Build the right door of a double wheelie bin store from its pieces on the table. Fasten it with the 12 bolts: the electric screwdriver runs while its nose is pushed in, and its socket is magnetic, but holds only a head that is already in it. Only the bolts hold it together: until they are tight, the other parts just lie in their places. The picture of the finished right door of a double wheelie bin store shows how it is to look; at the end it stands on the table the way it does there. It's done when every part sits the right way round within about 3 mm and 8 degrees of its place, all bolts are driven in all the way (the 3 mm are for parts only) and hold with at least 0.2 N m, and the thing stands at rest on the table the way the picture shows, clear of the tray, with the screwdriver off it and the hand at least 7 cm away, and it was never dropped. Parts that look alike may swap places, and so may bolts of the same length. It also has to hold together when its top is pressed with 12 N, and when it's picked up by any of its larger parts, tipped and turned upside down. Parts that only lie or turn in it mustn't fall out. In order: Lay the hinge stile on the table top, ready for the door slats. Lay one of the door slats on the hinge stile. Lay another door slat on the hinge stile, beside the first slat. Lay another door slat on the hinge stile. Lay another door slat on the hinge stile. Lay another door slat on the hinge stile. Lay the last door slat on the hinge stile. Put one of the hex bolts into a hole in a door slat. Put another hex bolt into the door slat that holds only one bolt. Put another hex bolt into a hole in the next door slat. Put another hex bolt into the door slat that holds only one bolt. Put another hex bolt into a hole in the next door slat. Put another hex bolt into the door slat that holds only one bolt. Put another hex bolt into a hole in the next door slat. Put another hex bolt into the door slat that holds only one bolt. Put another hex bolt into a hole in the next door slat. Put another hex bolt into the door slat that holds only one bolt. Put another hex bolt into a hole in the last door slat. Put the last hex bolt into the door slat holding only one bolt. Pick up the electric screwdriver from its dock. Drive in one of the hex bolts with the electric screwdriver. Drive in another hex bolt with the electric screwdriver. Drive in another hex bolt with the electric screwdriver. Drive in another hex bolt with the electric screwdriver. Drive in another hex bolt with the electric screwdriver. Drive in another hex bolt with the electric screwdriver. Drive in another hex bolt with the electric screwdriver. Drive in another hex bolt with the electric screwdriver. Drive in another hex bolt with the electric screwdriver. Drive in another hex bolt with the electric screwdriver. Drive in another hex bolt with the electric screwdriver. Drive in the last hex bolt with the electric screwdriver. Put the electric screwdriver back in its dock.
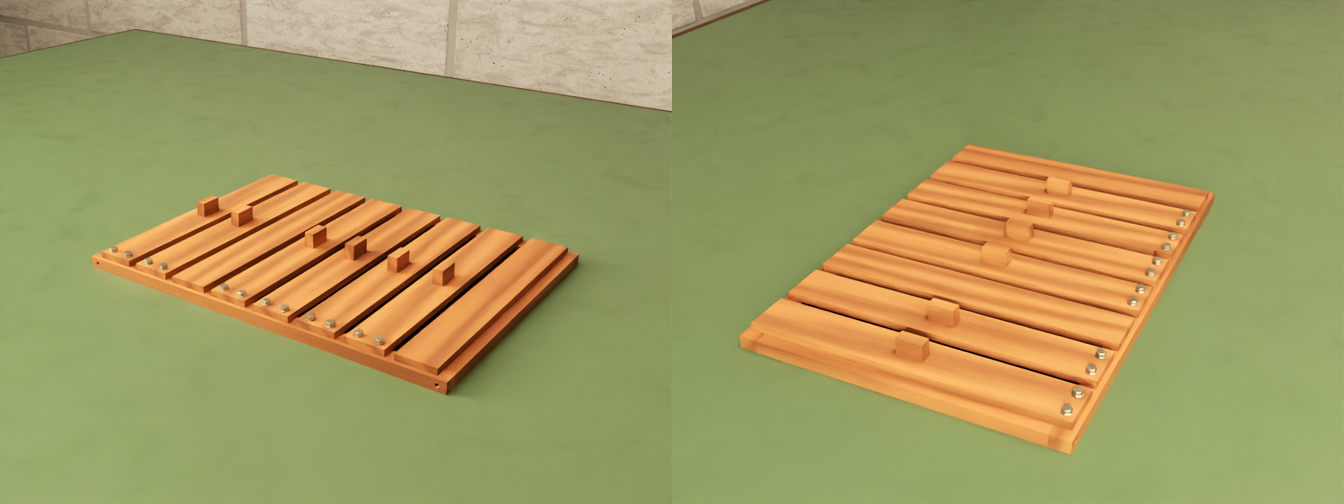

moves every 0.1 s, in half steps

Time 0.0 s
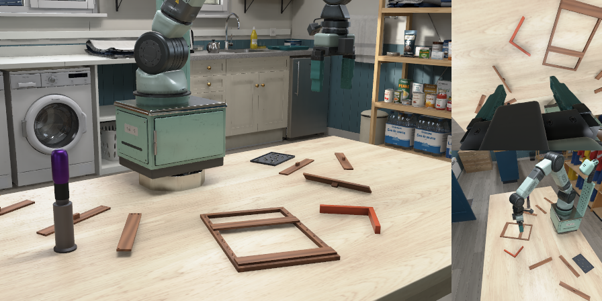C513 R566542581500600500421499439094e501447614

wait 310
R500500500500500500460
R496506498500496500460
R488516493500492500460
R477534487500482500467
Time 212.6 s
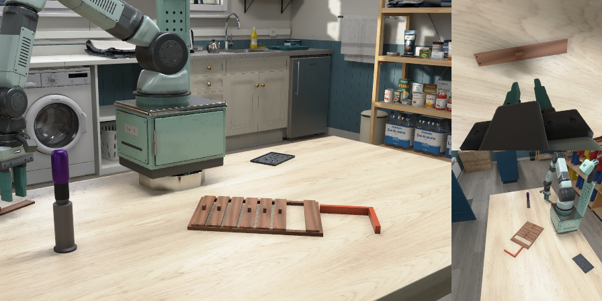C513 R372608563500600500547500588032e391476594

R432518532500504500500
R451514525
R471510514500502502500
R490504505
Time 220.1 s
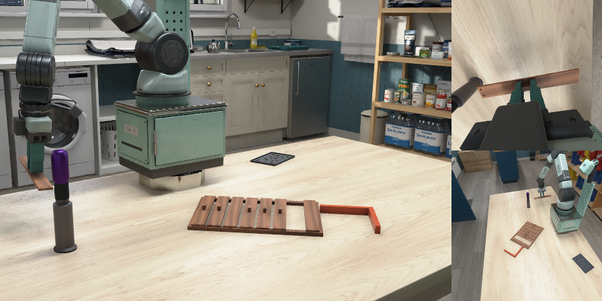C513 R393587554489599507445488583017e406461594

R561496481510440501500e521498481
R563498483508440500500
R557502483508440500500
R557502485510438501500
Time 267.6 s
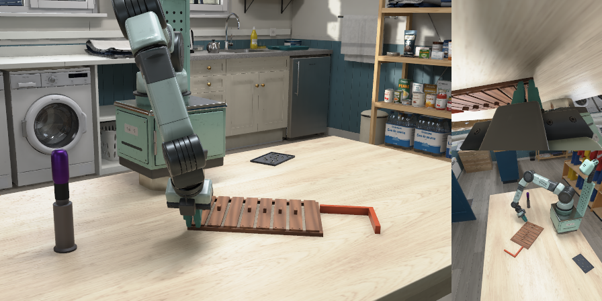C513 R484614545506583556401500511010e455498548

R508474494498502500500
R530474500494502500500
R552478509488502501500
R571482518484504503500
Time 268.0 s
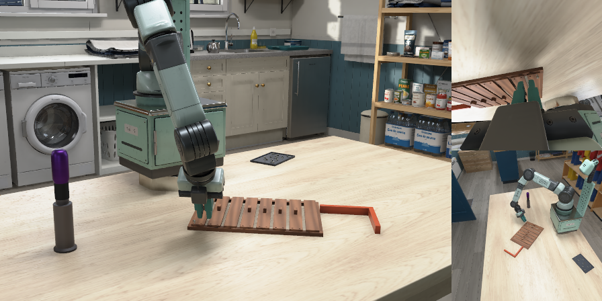C513 R492609546506586550401500513010e459492550

R583486523482504503500e551464519
R589492529482504503500
R592496535480504503500
R588500539480506503500
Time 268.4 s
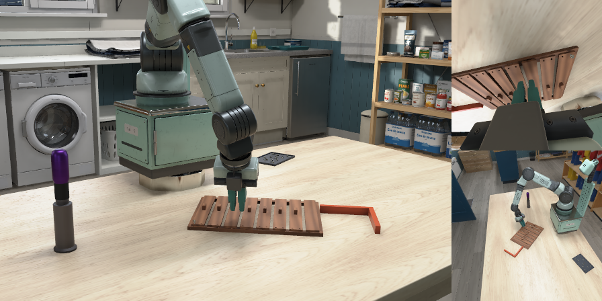C513 R512608553506593537401500516010e472484555

R588502545480506503500
R583502549480504503500
R579502553480504503500
R573500556482504503500
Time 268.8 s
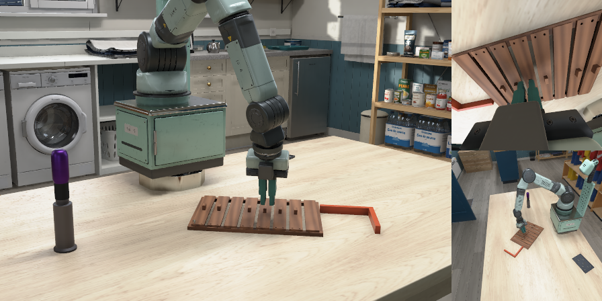C513 R530608564505597522402500519010e492479564

R573498562482504505500
R567500564480506505500
R562502572480504505500
R560500577482504505500
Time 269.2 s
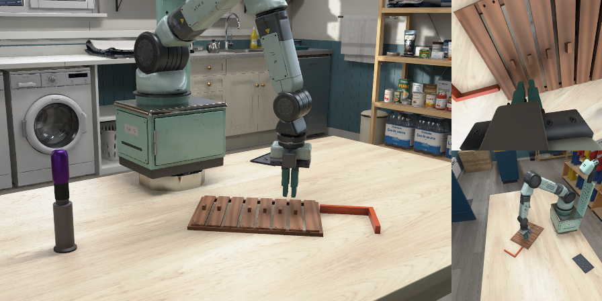C513 R544608579501600508403499523010e513475583

R560496579482504505500
R558496581480504505500
R555496585480504505500
R547498587482504505500
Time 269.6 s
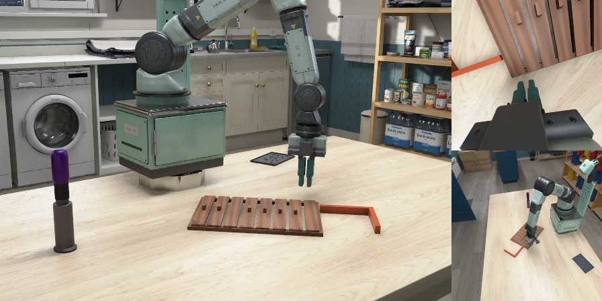C513 R556608597498600493403499526010e529474612

R539500588482504505500
R533500590482504505500
R527498590482504505500e513516633
R523498591482504505500
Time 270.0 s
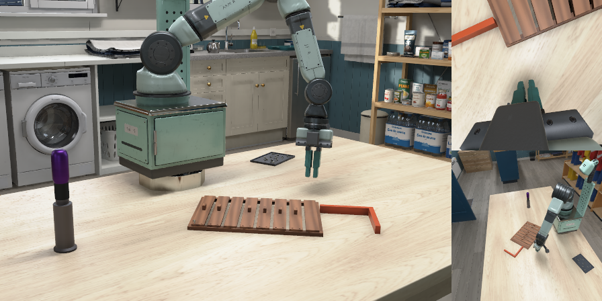C513 R563607616494598480404500529010e535476641

R519498591482504507500
R513498597482504507500
R509498597482504507500
R503500594482504507500
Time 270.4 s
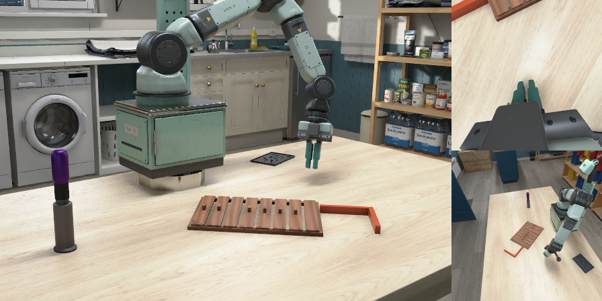C513 R565607637488593467405499533010e532482668

R499500592482504507500
R495500594482504505500e471534581
R488502600482504507500
R481502597484504507500
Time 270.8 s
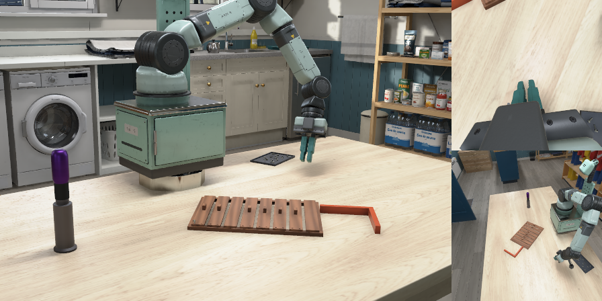C513 R563607658482587454407500536010e525490686

R473500597484504507500
R469500592484504507500
R467502588484504507500
R467506588484504507500
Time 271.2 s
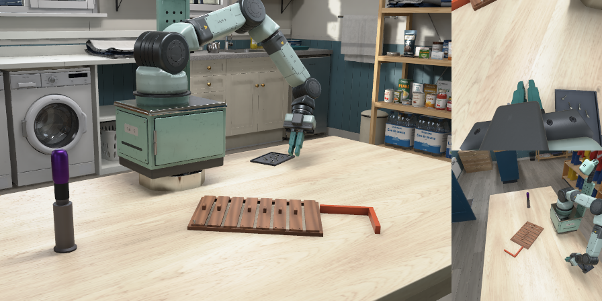C513 R556607678477580444408500539010e517498700

R465508590484504507500
R459512584484504507500e484552529
R460516572486504507500e499546512
R467516554490502505500
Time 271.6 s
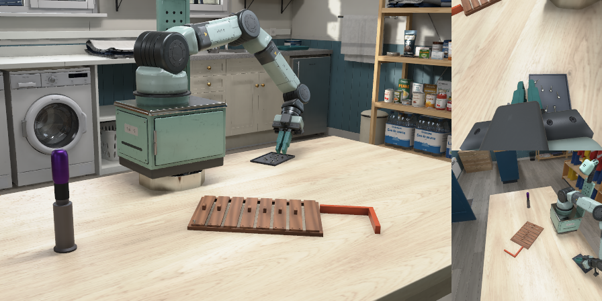C513 R548610696472571436409501541010e514509706

R480512535494502504500e504526502
R489506517
hold
hold
R500500500
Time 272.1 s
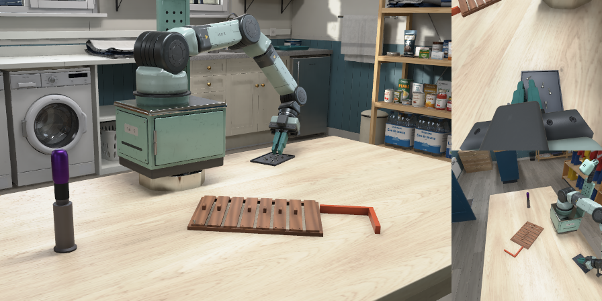C513 R546611699470570435409500542010e514513707

hold
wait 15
R500506502
R500514506502500500500
R500520506
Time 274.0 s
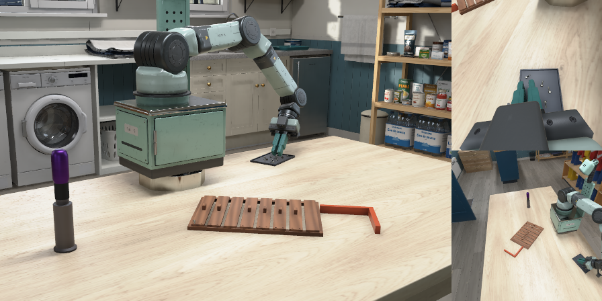C513 R546613700470570435409500542010e514514707

R500520502
R500516500
R502512500
R502508500
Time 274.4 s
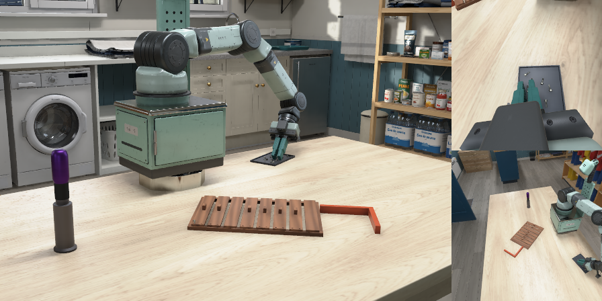C513 R546616700470570435409500542010e515517707

R502506500
hold
hold
R500504500502500498490
